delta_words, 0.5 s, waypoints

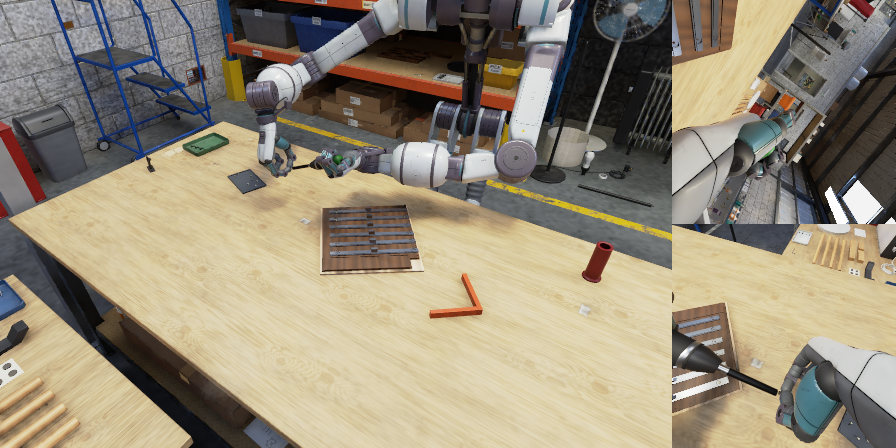R -171 706 1244, 52 83 20, -54 50 -68, 0, tips 24 49 133, 28 65 135, 9 55 83. L -54 547 1111, -53 -82 -20, 39 -45 81, 0, tips 85 -117 98, 31 -55 96, 7 -48 87. Base. Camera 844, -2 60 80, 100 3 0

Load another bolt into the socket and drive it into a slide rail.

R right 3 up 2 near 2 tipaway 3 ccw 2 tipright 2t501502499i500499500m500500501 L up 1 tipaway 0t498499500i500500497m500498496 B500500500
